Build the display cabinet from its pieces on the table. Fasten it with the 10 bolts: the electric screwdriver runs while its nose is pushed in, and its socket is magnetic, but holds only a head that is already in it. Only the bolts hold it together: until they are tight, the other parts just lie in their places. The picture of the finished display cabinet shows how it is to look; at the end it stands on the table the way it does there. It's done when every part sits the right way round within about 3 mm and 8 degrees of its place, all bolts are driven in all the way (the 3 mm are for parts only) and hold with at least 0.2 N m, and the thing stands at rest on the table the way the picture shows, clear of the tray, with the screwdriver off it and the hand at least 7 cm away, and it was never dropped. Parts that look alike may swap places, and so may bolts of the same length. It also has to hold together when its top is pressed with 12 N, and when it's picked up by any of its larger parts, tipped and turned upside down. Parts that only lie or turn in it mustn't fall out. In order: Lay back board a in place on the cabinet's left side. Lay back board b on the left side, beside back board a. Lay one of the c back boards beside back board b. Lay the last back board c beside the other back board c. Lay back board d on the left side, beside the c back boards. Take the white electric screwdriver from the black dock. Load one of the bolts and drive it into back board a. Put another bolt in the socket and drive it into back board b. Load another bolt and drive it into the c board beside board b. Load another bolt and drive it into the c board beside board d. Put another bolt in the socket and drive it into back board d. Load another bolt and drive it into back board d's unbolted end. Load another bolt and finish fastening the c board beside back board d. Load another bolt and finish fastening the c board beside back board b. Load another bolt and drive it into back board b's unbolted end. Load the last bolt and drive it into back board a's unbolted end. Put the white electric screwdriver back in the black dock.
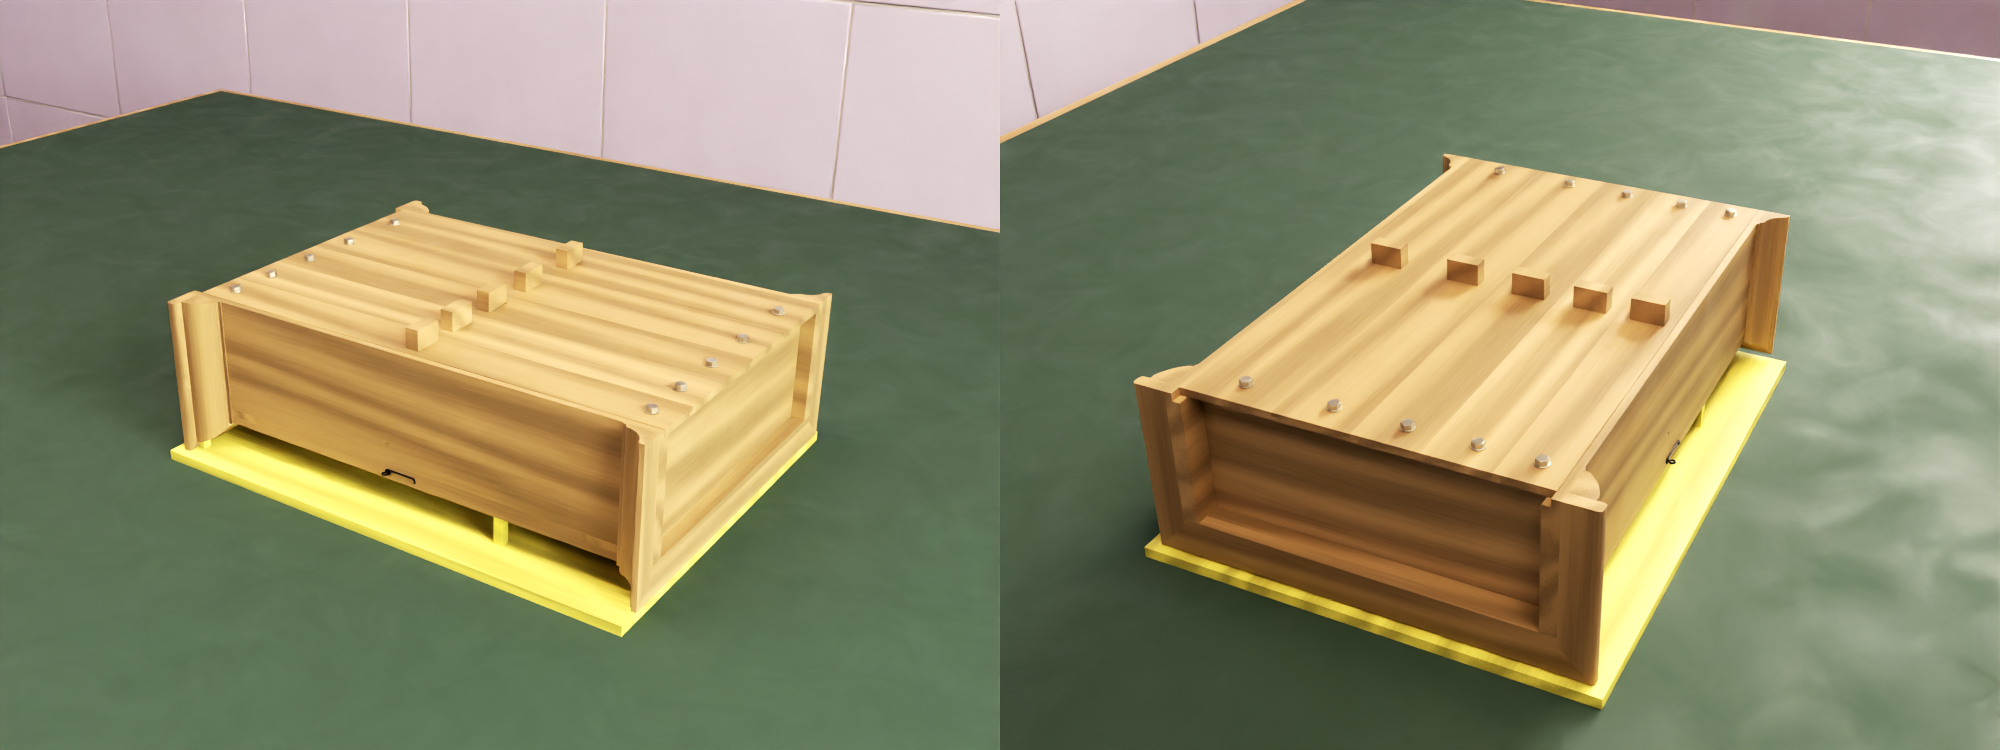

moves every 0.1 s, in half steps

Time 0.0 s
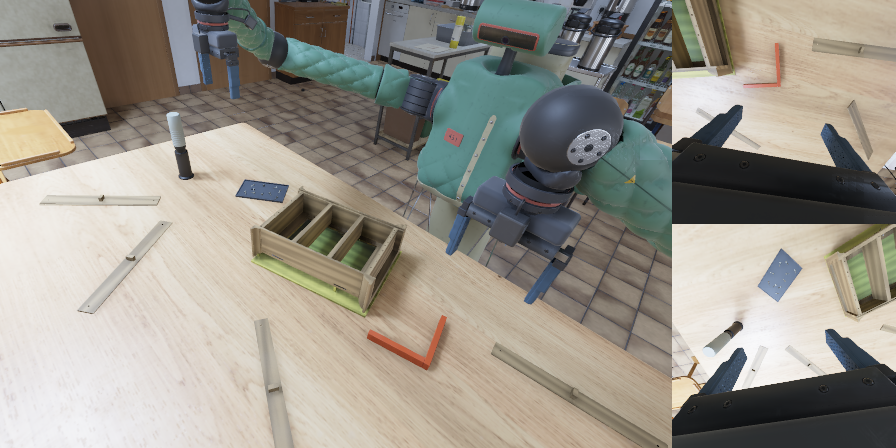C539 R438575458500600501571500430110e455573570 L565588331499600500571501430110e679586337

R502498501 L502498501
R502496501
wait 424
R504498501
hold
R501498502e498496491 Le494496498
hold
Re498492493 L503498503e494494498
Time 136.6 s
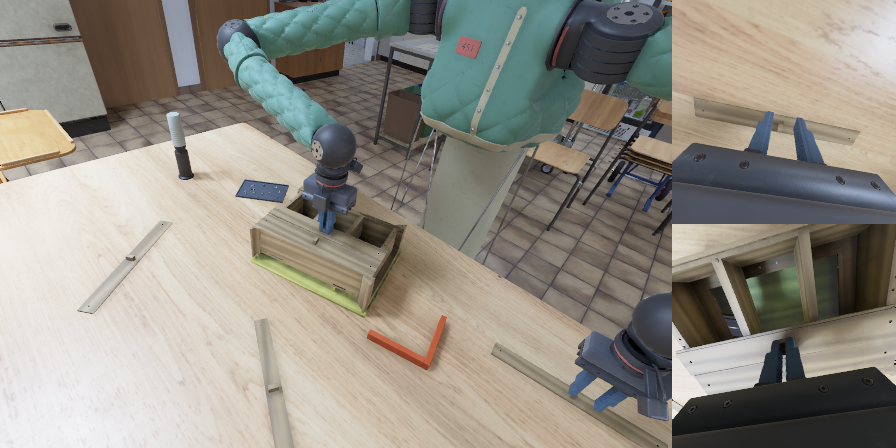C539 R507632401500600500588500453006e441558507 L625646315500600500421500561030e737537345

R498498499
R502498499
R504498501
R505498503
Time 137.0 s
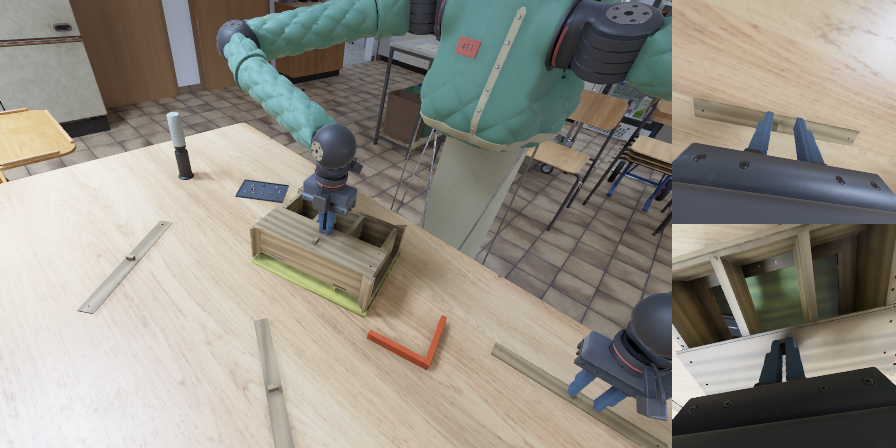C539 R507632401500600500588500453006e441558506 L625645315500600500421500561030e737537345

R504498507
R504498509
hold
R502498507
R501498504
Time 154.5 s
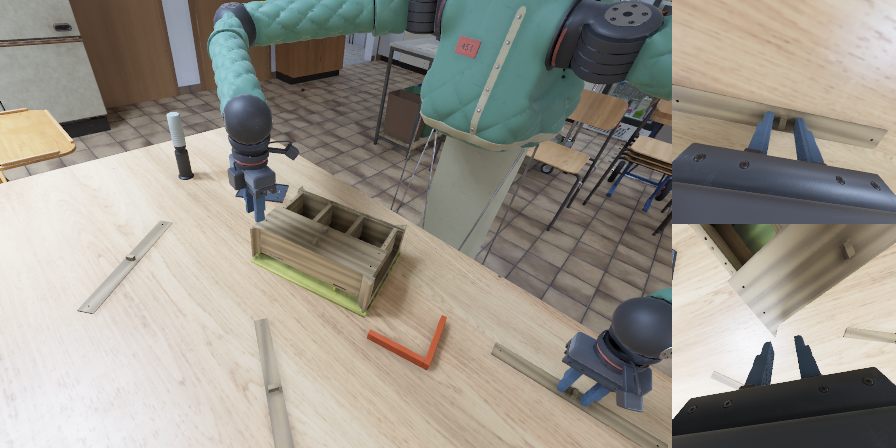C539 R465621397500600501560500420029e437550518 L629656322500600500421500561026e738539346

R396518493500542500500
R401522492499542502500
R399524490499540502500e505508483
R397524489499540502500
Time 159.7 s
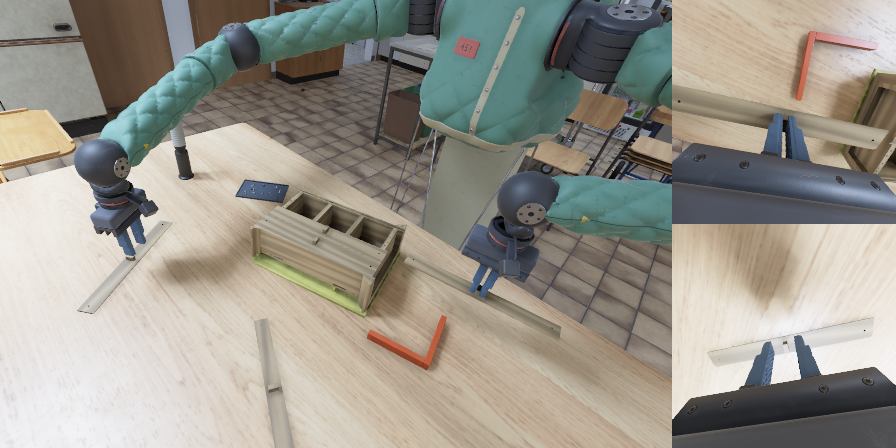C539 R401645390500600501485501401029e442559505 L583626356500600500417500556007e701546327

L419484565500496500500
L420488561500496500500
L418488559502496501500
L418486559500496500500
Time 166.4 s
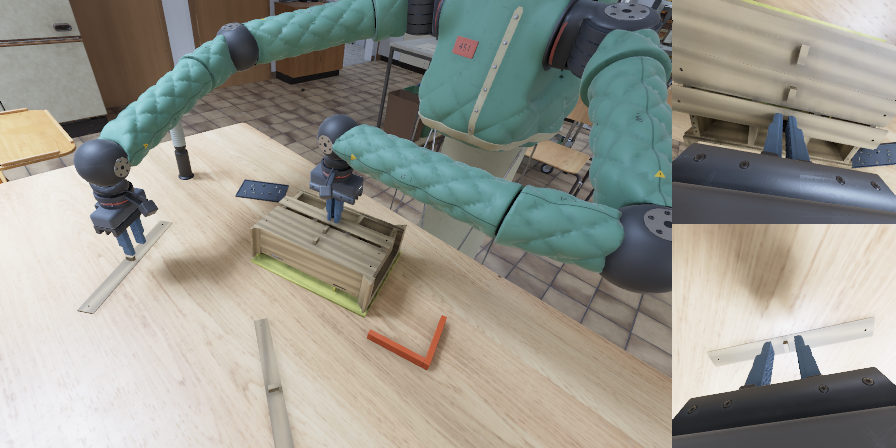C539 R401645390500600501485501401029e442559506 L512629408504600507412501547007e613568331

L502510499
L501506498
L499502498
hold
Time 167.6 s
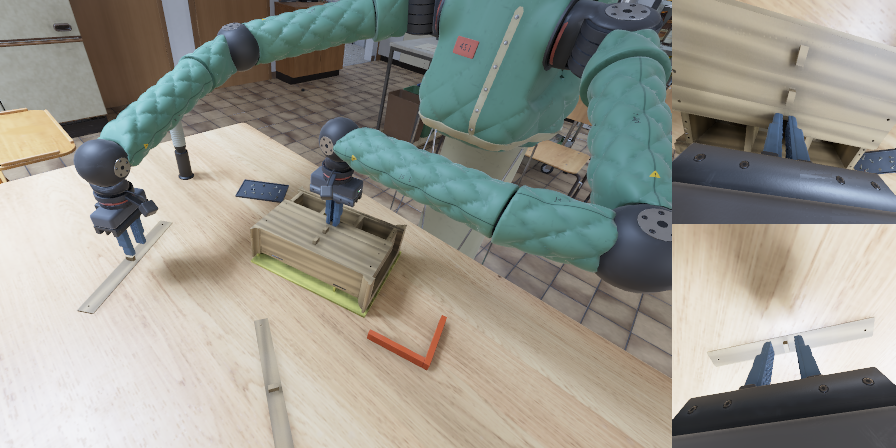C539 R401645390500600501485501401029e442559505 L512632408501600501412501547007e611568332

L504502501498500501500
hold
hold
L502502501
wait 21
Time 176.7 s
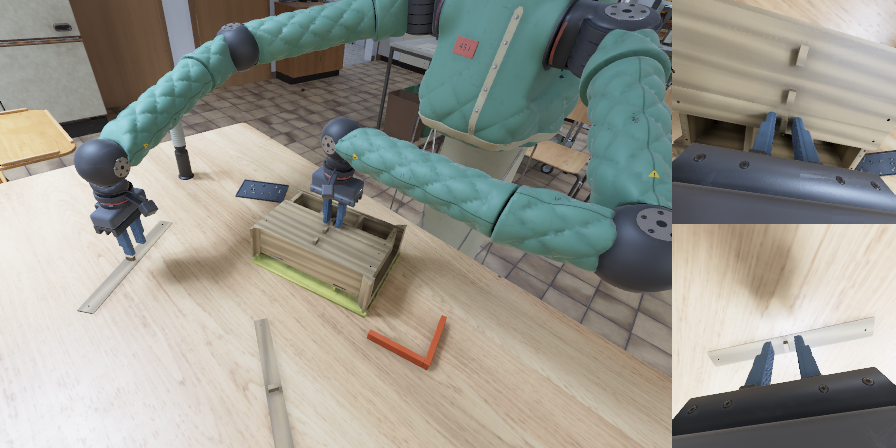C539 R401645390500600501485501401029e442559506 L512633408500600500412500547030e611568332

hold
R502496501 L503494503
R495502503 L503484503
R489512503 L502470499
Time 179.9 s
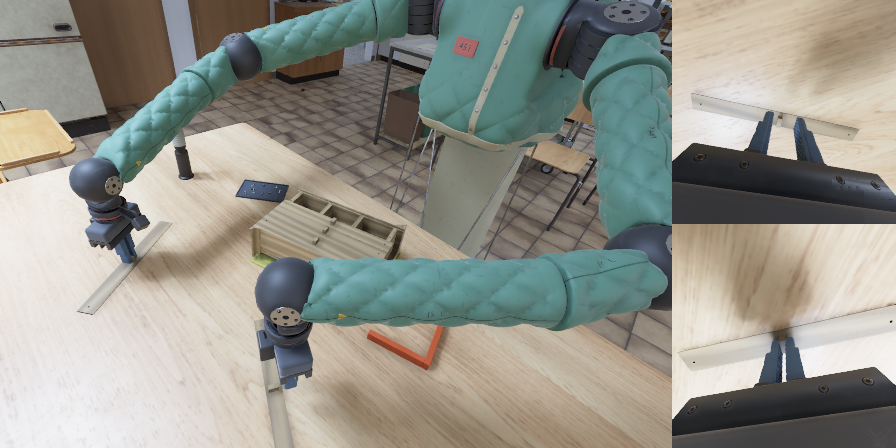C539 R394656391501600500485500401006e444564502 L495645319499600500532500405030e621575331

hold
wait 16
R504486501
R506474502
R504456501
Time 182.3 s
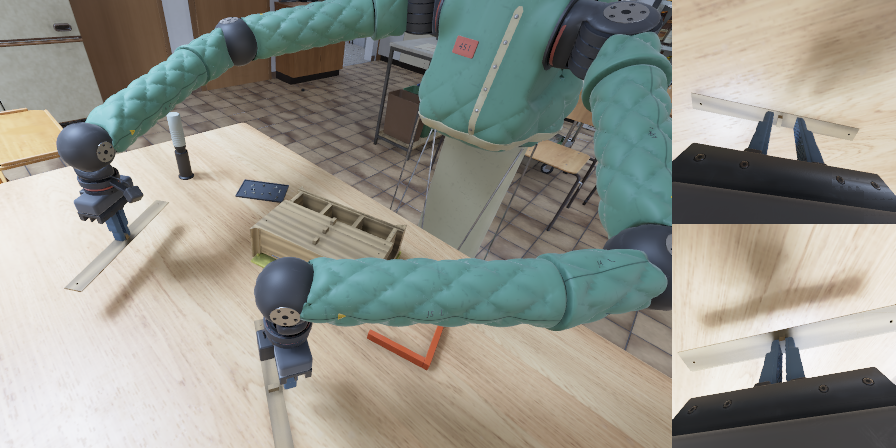C539 R396636391500600500483500401006e441556507 L495645319499600500532500405030e621575331

R552410516502524501500
R573428521501532498500
R587450523501538498500
R598474522501540498500
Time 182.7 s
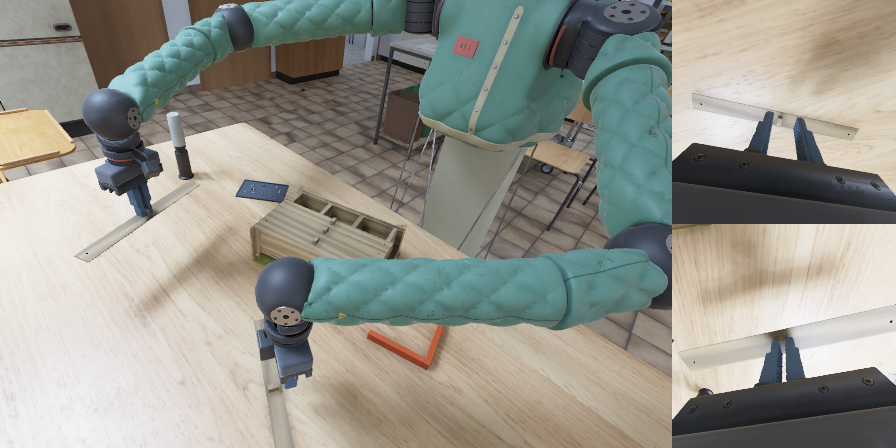C539 R412623395500600500459500409006e437550517 L495645319499600500532500405030e621575331

R608486521501544498500
R608494522501548498500
R607498524501550498500
R605496524501550498500
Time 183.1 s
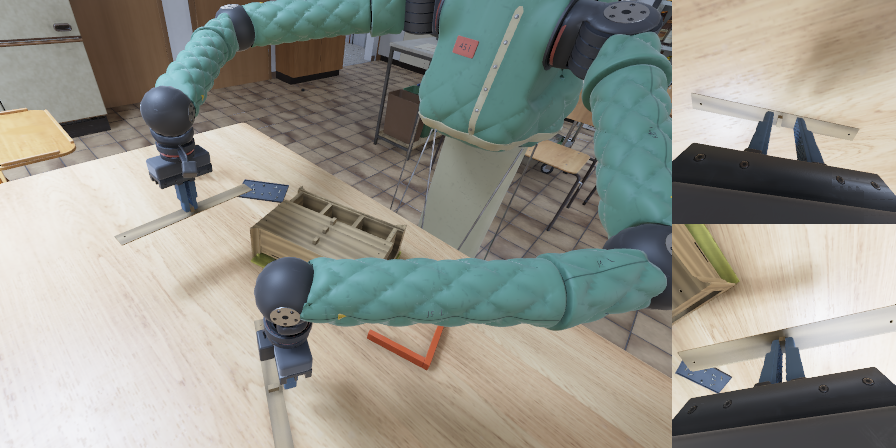C539 R435622400500600500429500430006e436551525 L495645319499600500532500405030e621575331

R612494523500552500500
R610494523500554500500
R606498522501554498500
R603496523501554498500e503516490
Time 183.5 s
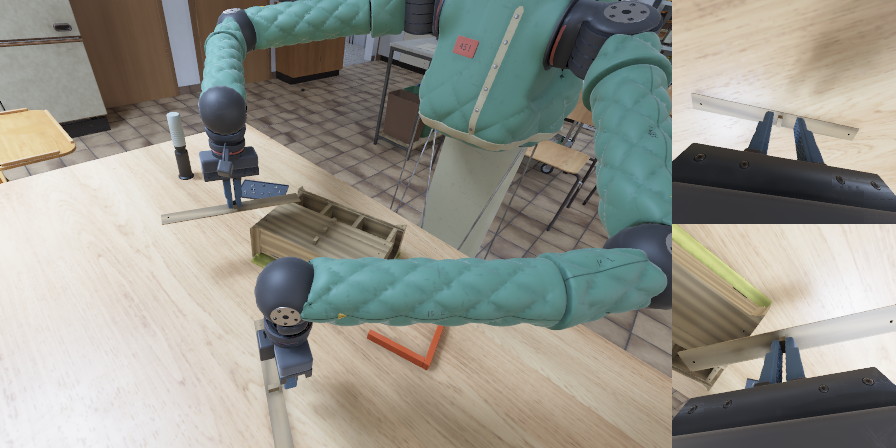C539 R459621404500600499407500464006e437554529 L495645319499600500532500405030e621575331

R603494525502554499500
R605492526501552498500
R608492522500552500500
R606494522500550500500
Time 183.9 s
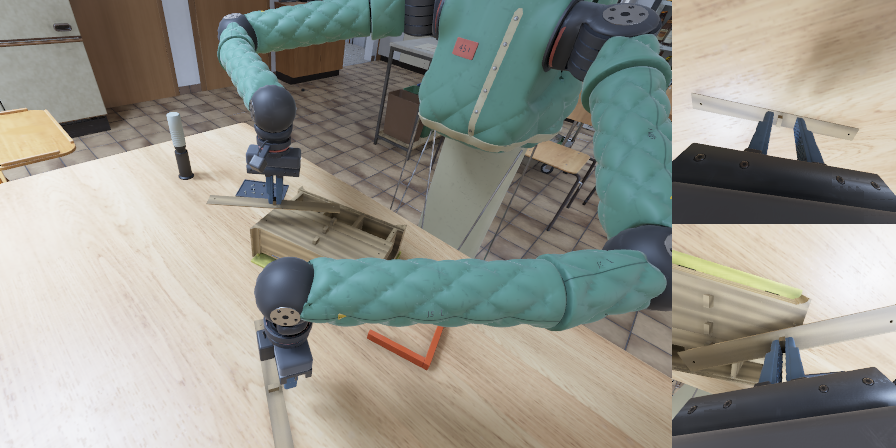C539 R481620409500600500400500503006e437557529 L495645319499600500532500405030e621576331

R610494521501548498500
R608496522501544498500
R605500524502540501500
R597504524502534501500e513526466
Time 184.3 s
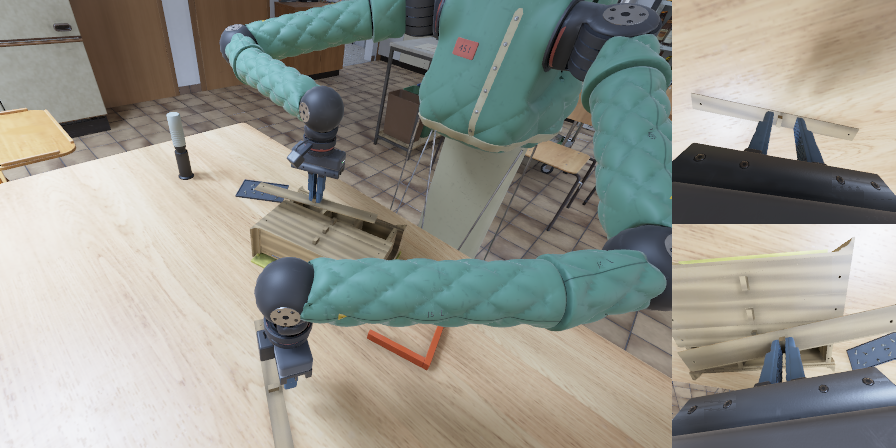C539 R504620413500600500406500535006e439563524 L495645319499600500532500405030e621576331

R587510523501526498500
R570518518501518498500
R549528511500512500500
R531528506500508500500
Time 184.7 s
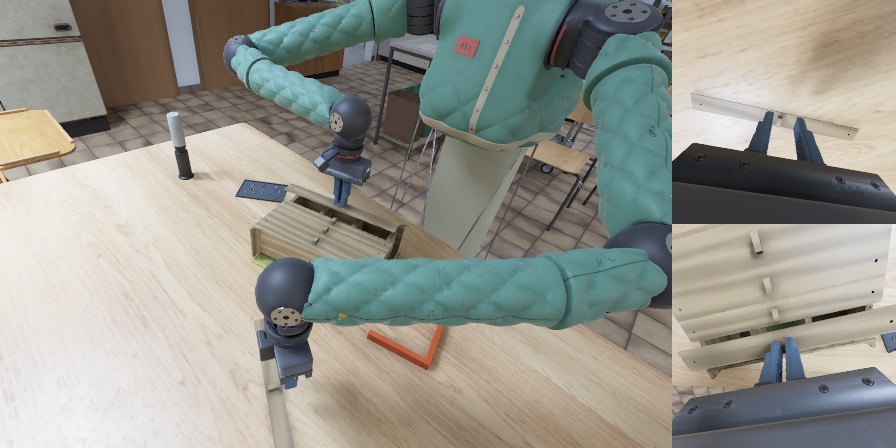C539 R518625416500600500412500547006e442569519 L495645319499600500532500405030e621575331

R512522503
R504514501
hold
hold
hold
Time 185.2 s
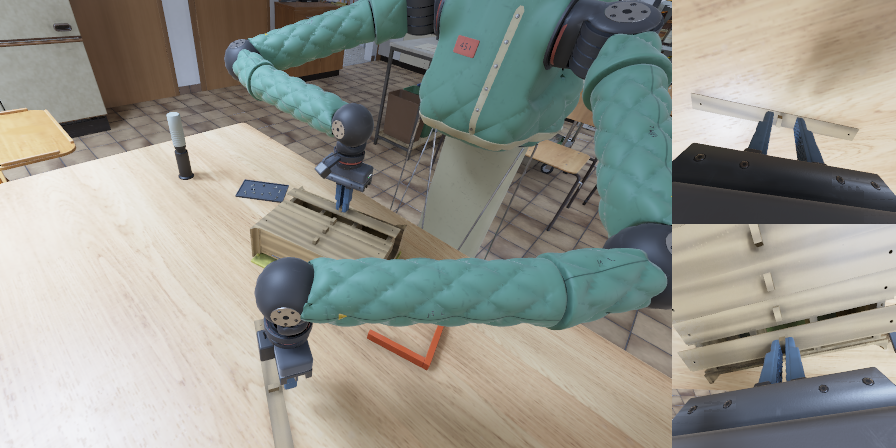C539 R518628416500600500412500548006e443571518 L495645319499600500532500405030e621575331

hold
hold
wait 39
R500500500504500499500
R498504499510500494500
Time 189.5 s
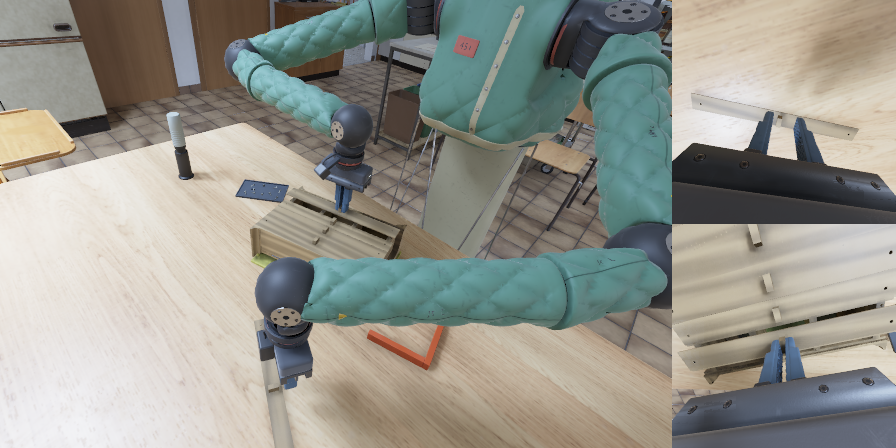C539 R518628416501600503412500548006e443571518 L495645319499600500532500405030e621575331

R499508498512500493500
R501508498512498493500
R501508498
R500508500502500499500
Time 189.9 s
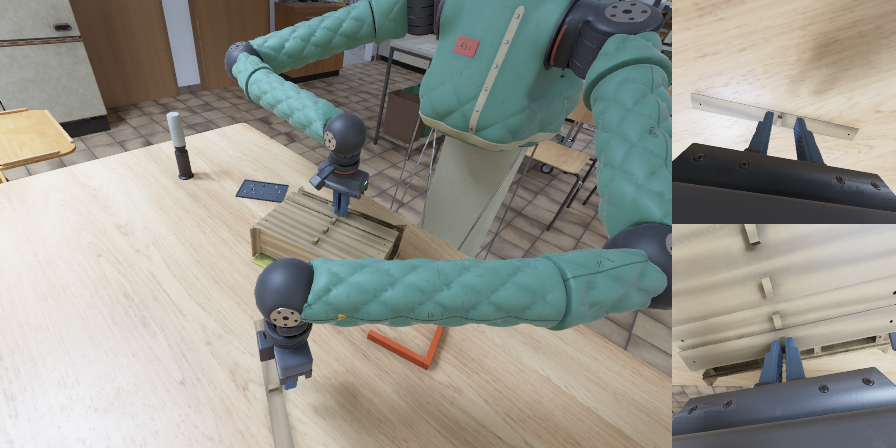C539 R518630416506599510412501547006e444572516 L495645319499600500532500405030e621575331

R500506500
R499502498
R497502497499500502500
R496502499498500501500
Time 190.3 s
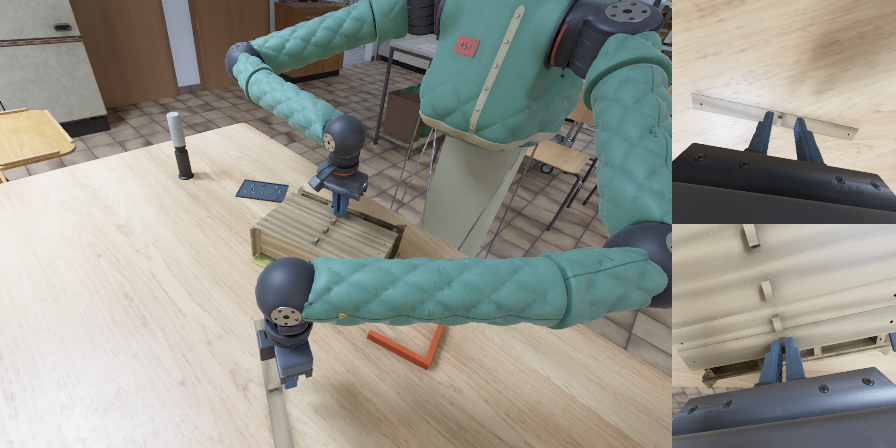C539 R517631415505599510412500547006e444573515 L495645319499600500532500405030e621575332

R498502501495500503500
R495502503493500504500
R495504503493500504500
R497504503493500504500
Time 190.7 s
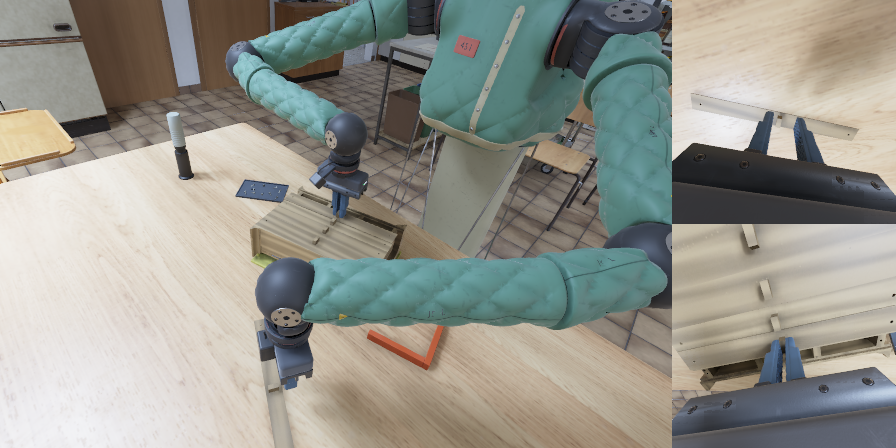C539 R517631415503600505412500547006e443573517 L495645319499600500532500405030e621575332

R499504502493500504500
R502504501493500504500
R504504501493500502500e498500499
R506504502
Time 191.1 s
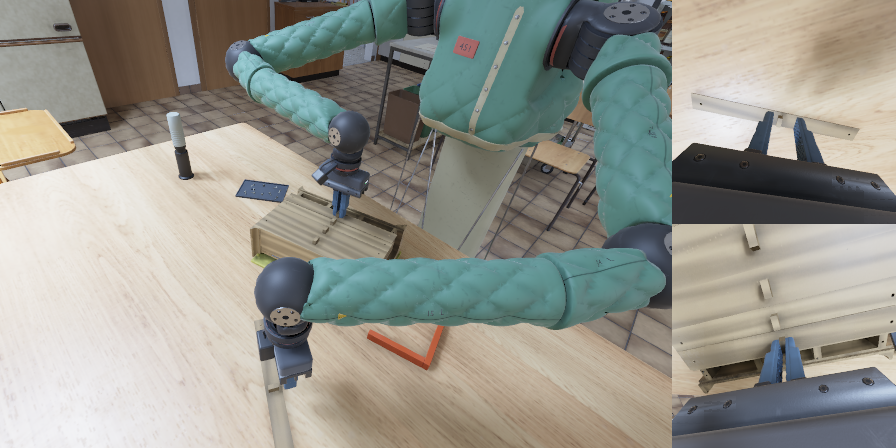C539 R517632415500600499412501547006e443572519 L495645319499600500532500405030e620576331

R504506501
R502506501500500500500
hold
hold
hold
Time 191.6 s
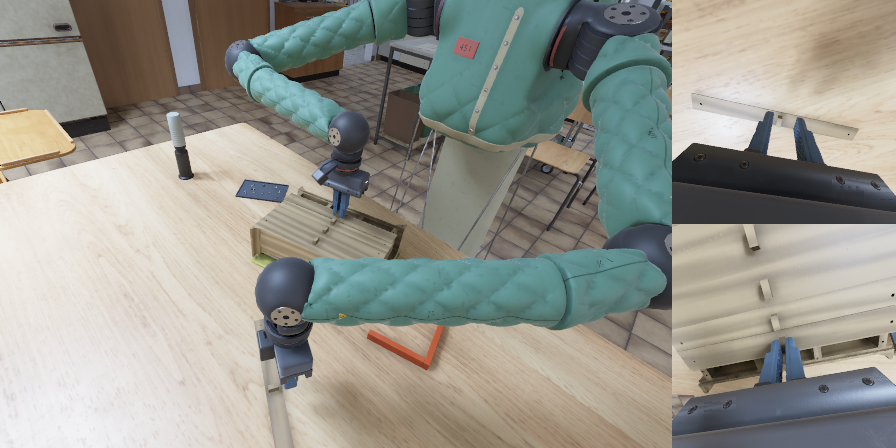C539 R517632415500600500412500547006e443572519 L495645319499600500532500405030e621576331

hold
hold
hold
hold
R501506502
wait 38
R503504503
R501504502
R499504504
R498504501
hold
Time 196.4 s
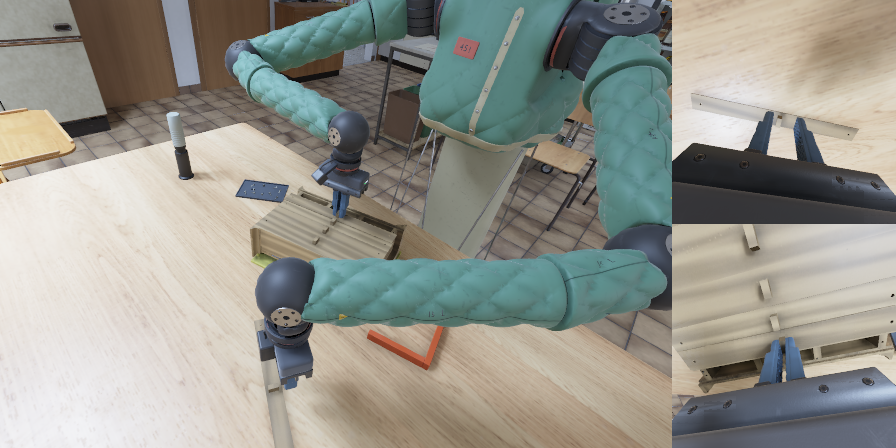C539 R517632415500600500412501547006e443572519 L495645319499600500532500405030e621576331

R501504498
R502504499
R504504499
R506504500
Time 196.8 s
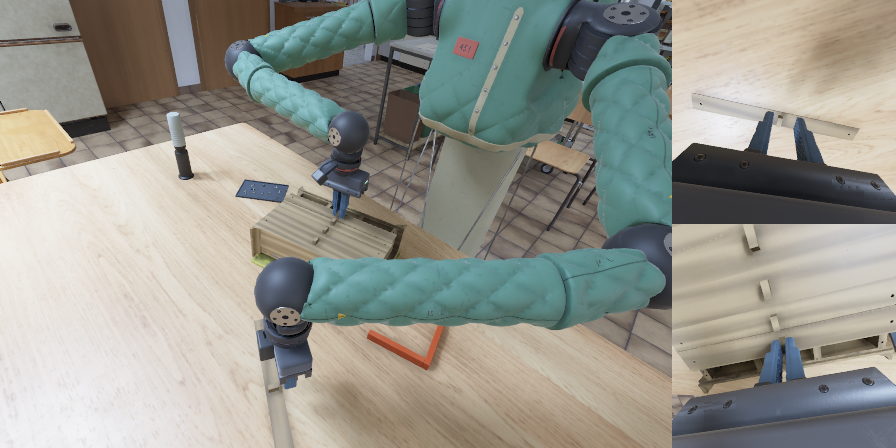C539 R517632415500600500412500547006e443572518 L494645319499600500532500405030e621576331

R506504502
R505504503
R501504504
R499504504
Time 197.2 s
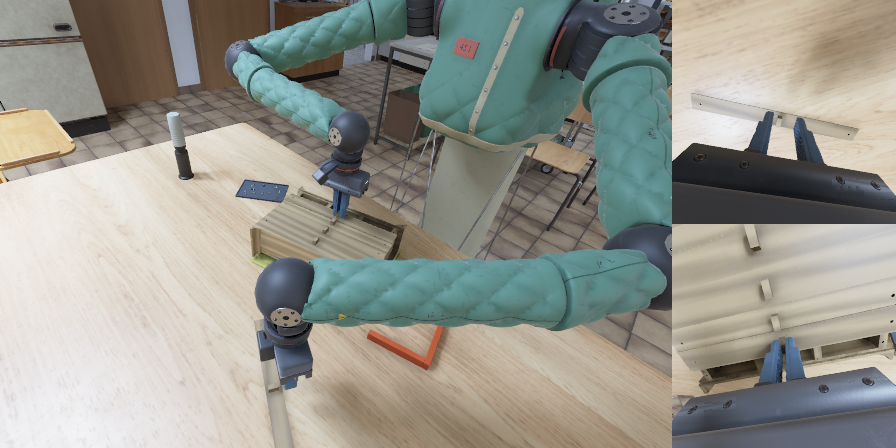C539 R517632415500600499412500547006e443572519 L495645319499600500532500405030e621576331

R499504502
hold
hold
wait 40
R501502502502500499500
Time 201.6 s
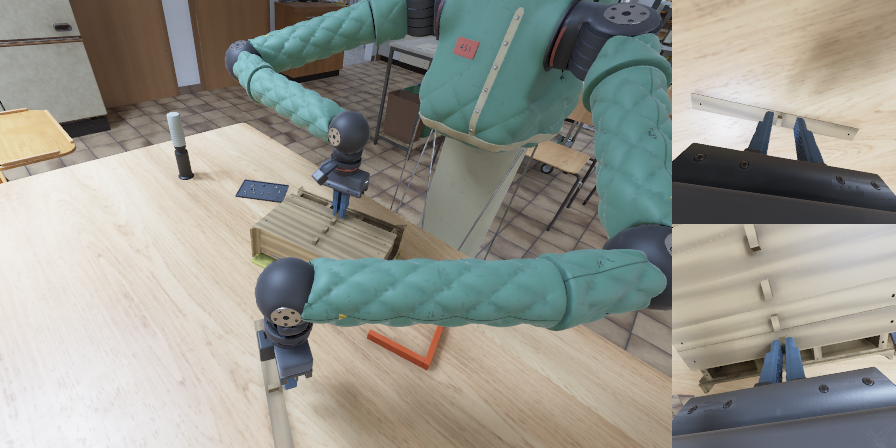C539 R517632415501600500412501547006e443572519 L495645319499600500532500405030e621576331

R501496504507500496500
R500492506512500493500
R501490504515500491500
R501494502512500495500
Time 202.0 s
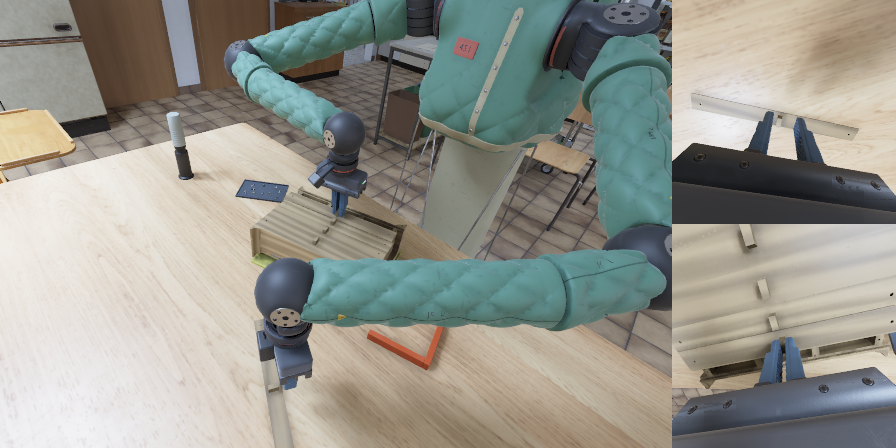C539 R517631416504600506412501547006e443572517 L495645319499600500532500405030e621576331

R502502501
R502504501
R501502498
R501502496
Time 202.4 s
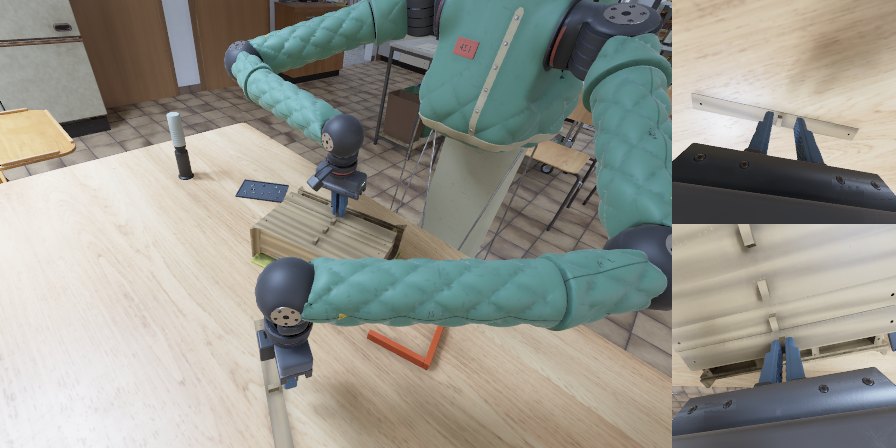C539 R517631416506599510412501547006e443572516 L495645319499600500532500405030e621576331

R501504496498500501500
R503504497495500503500
R507504496493500502500
R509502496493500502500
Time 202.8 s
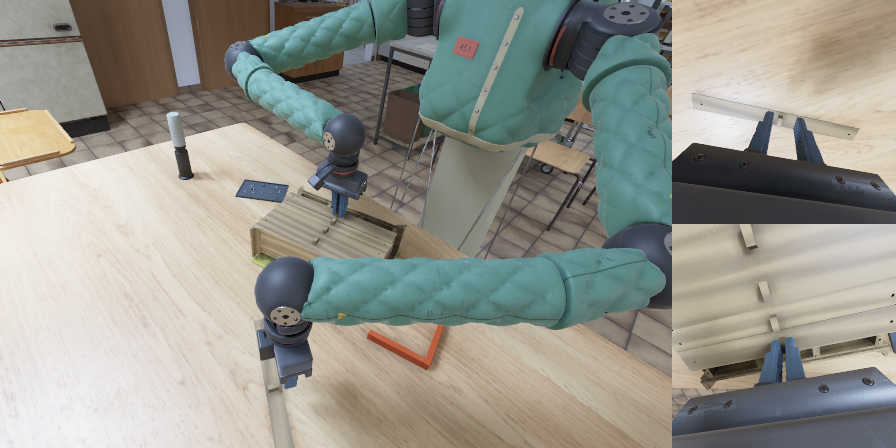C539 R517631415504600507412500547006e443572516 L495645319499600500532500405030e621576331

R507502498493500504500
R504504501491500504500
R499504504491500504500
R498504506493500502500
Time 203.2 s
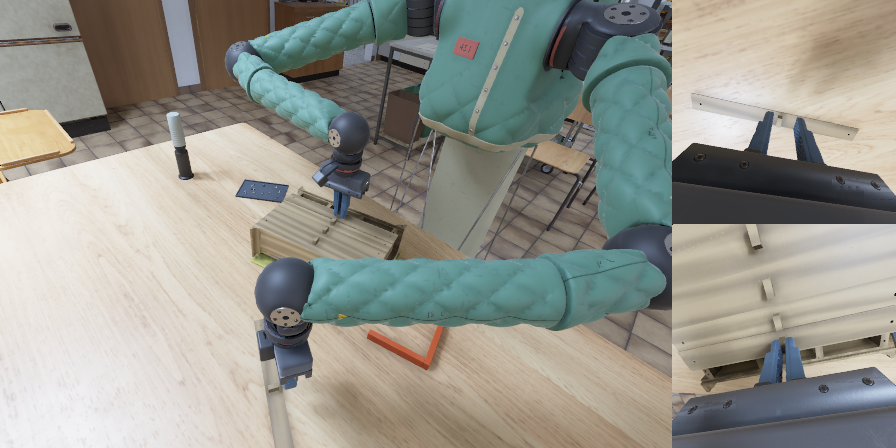C539 R517631415501600501412501547006e443573518 L495645319499600500532500405030e621576331

R496504507498500501500
R498504506
R501506502
R502506501
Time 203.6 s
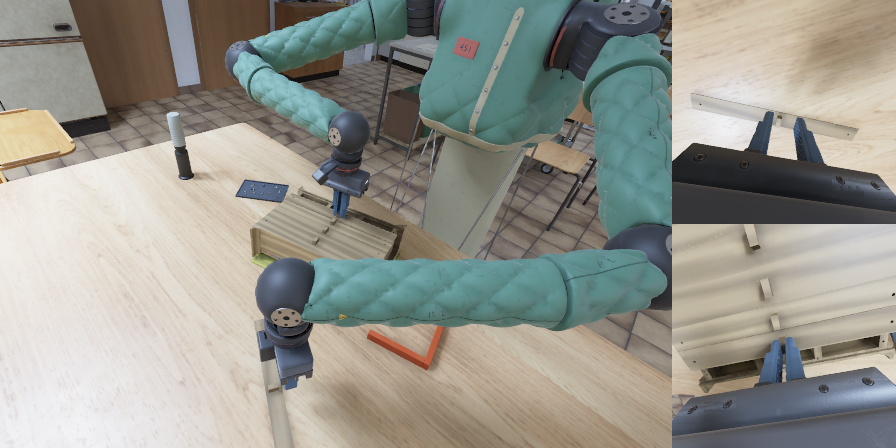C539 R517632415501600500412501547006e443573519 L495645319499600500532500405030e621576331

hold
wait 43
R504504501
hold
R504504499
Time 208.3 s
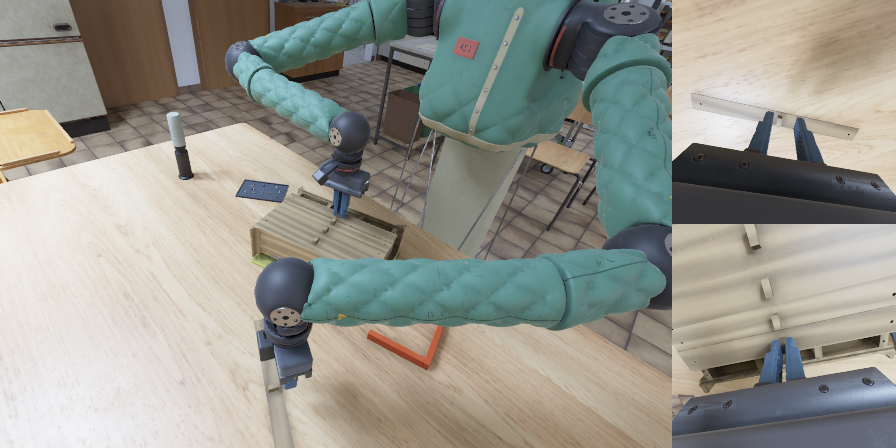C539 R517632415500600500412500547006e443573518 L495645319499600500532500405030e621576331

R503504497
R501504498498500499500
R496504499
R496504501
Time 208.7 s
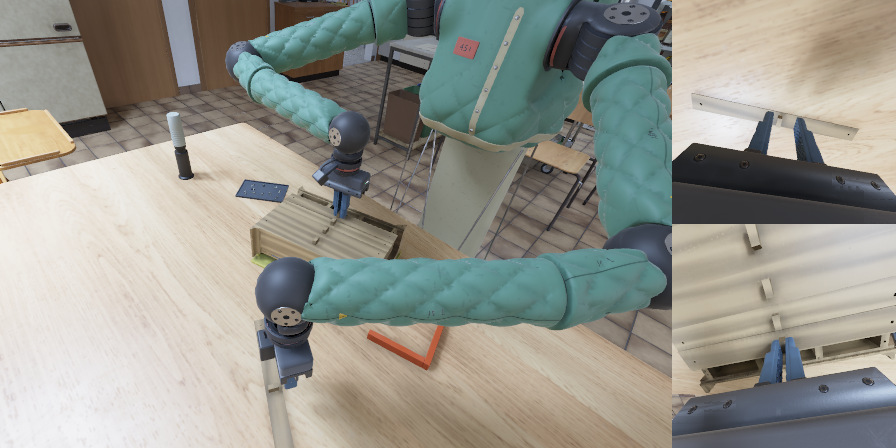C539 R517632415501600500412501547006e443573518 L495645319499600500532500405030e621576331

R495504503
R497504505
R498504506
R501504504
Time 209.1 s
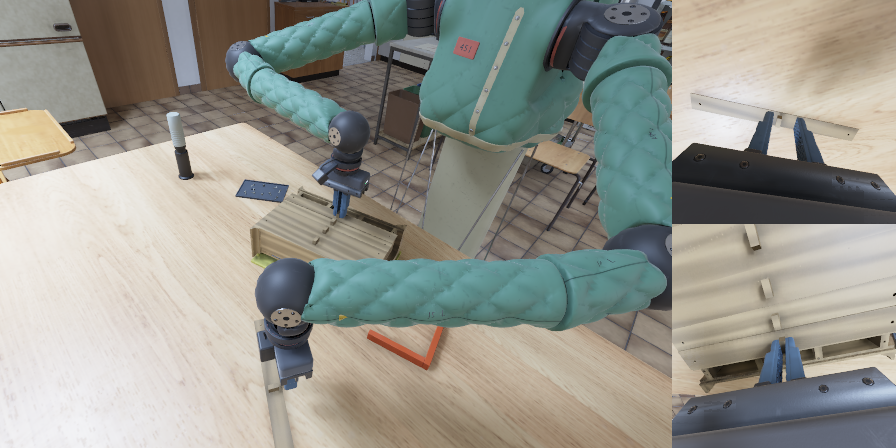C539 R517632415501600499412501547006e443573519 L495645319499600500532500405030e621576331

hold
R501504502
R500504500
hold
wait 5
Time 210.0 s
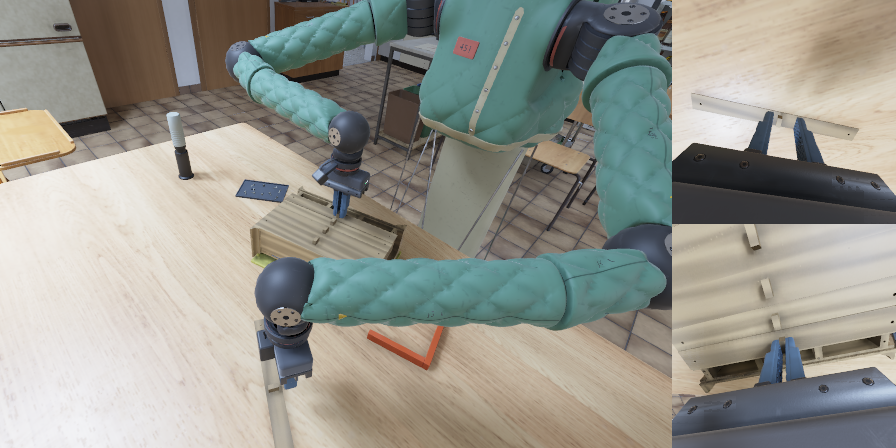C539 R517632415501600499412501547006e443573519 L495645319499600500532500405030e621576331

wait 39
R499502502500500500500
R501498502507500498500
R501494502512500495500
R504490501512500493500
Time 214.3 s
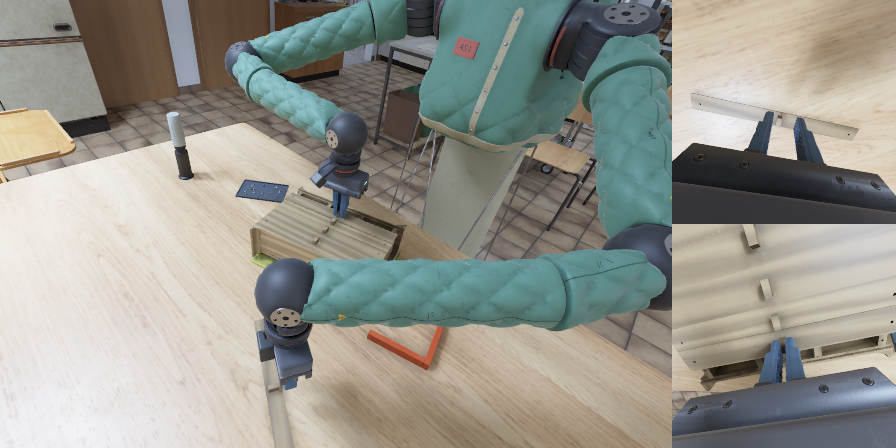C539 R517631415503600504412501547006e443573517 L495645319499600500532500405030e621576331

R506490502512500493500
R506498500
R502506499502500499500
R501504498
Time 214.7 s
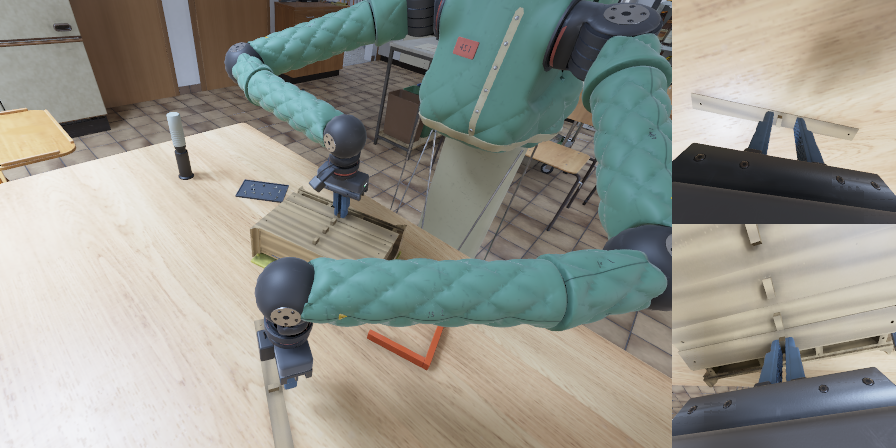C539 R518631415506599510412501547006e444573515 L495645319499600500532500405030e621576331

R499502498
R496502499498500501500
hold
R495504503495500503500
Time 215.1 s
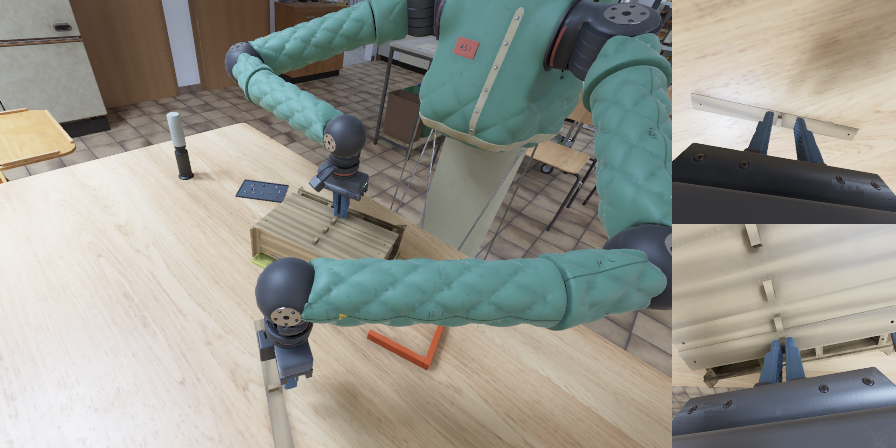C539 R518631415506599509412501547006e444573515 L495645319499600500532500405030e621576331

R493504504493500504500
R493506504491500504500
R497504503491500504500
R501504502493500504500
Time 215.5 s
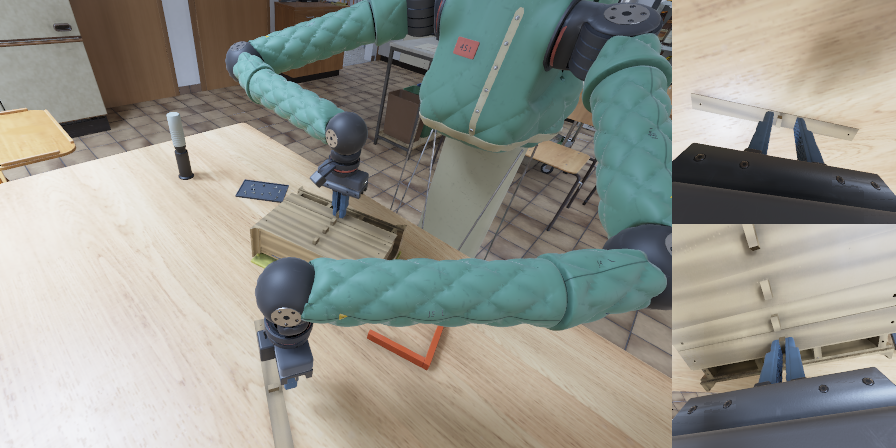C539 R517631415503600503412501547006e443573518 L495645319499600500532500405030e621576331

R504504501493500504500e500498500
R506504502
R506504502
hold
R503506503
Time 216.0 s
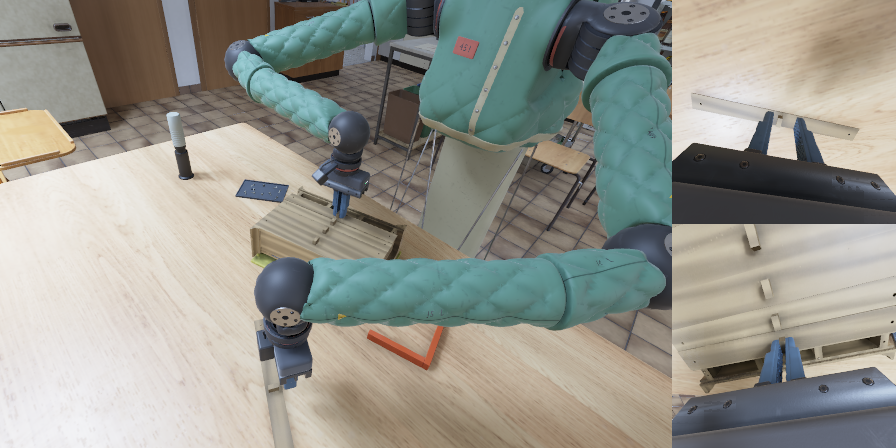C539 R517632415501600499412501547006e443572518 L495645319499600500532500405030e621576331

R501506502
hold
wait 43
R503504505
R502504507
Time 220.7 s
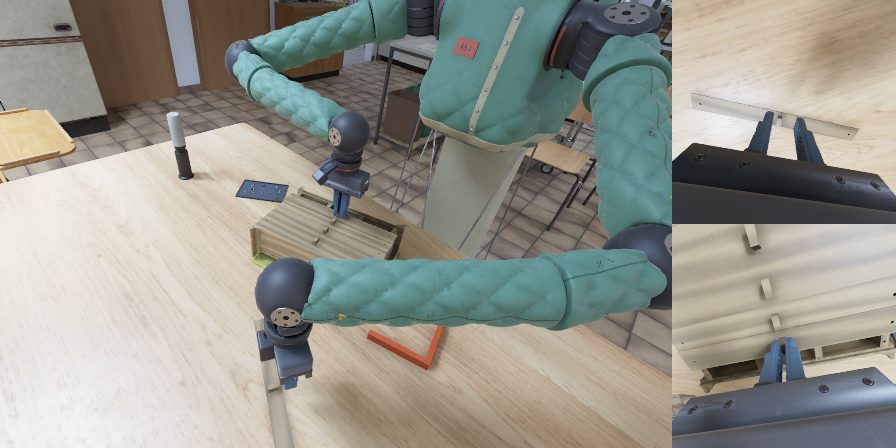C539 R517632415501600499412501548006e443572519 L495645319499600500532500405030e621576331

R498504506
R497504505
R495504503
R496504499
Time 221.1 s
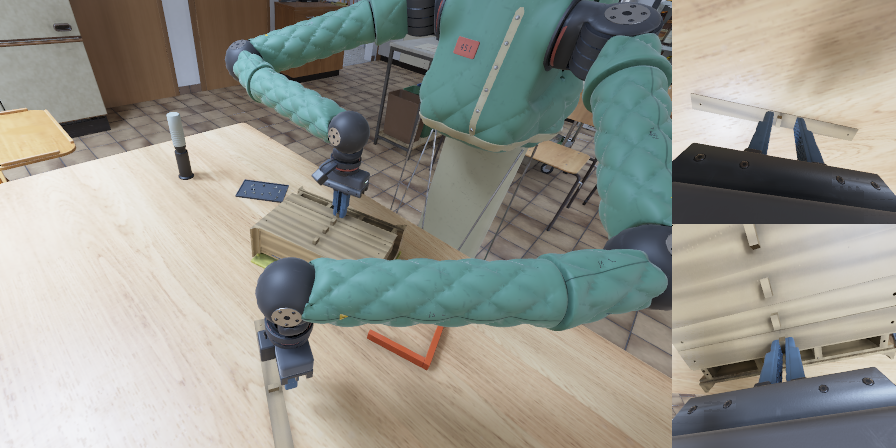C539 R517632415501600500412501547006e443572519 L495645319499600500532500405030e621576331

R499504498
R501504496
R503504497
R506504500498500501500
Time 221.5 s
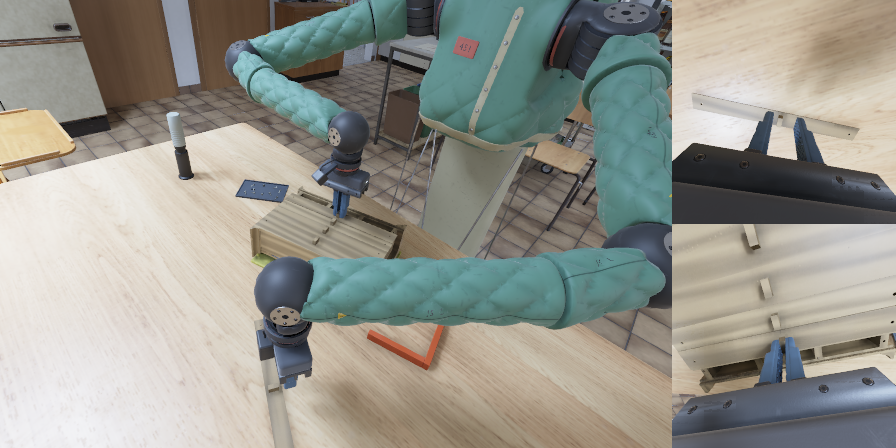C539 R517632415501600500412501547006e443572518 L494645319499600500532500405030e620576331

R506504502
R503504505
R501504504
R499504504
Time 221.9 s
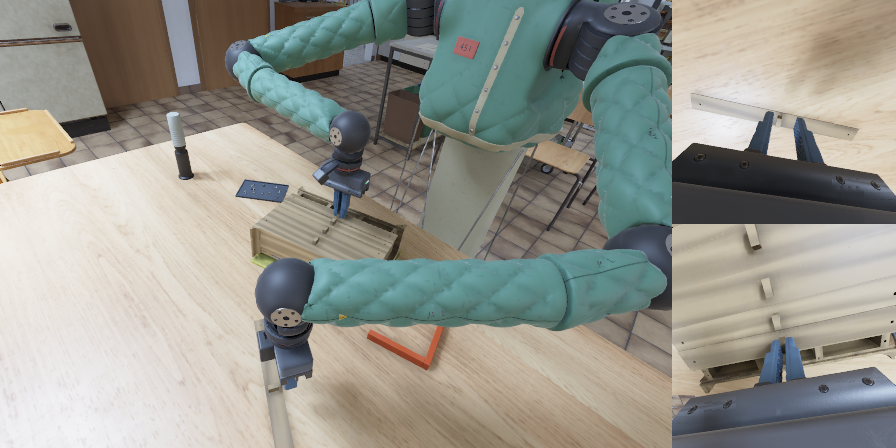C539 R517632415500600499412501547006e443572519 L495645319499600500532500405030e621576331

R499504502
hold
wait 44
R499502502
R501498502505498497500
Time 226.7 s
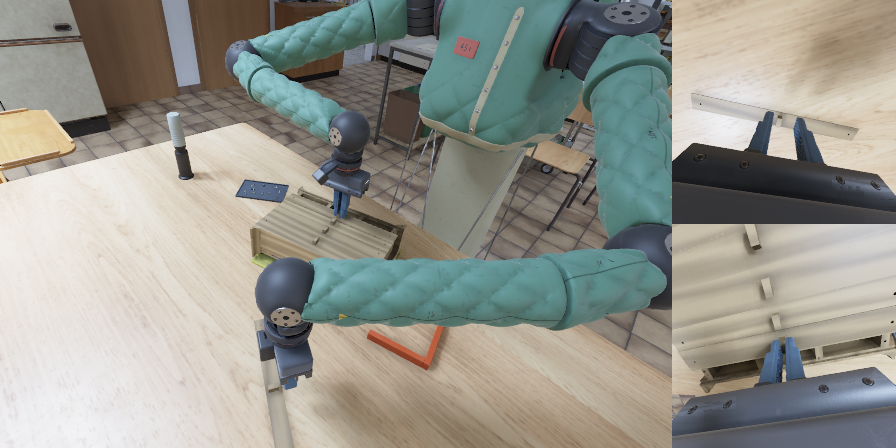C539 R517632415501600499412501547006e443572519 L495645319499600500532500405030e621576331

R501494504512498495500
R501490504514500493500
R499486504512500493500
R499494504507500496500
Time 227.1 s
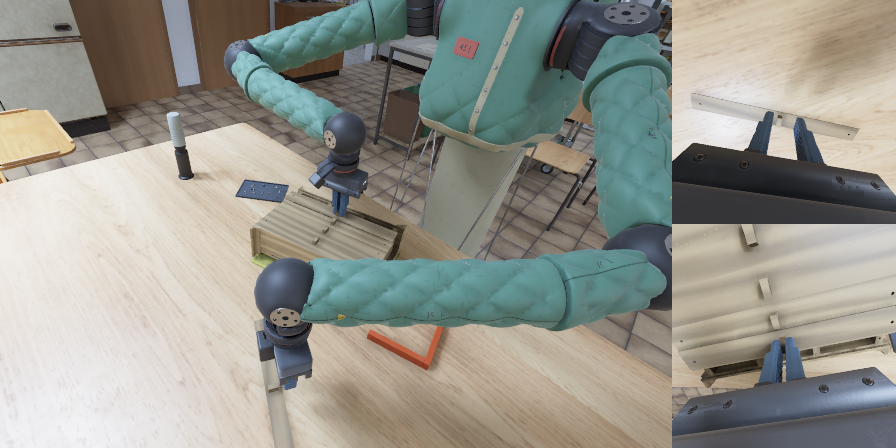C539 R517630416505600508412501547006e443571517 L495645319499600500532500405030e621576331

R499506502504500499500
R500508500
R501504498
R501500496498500499500
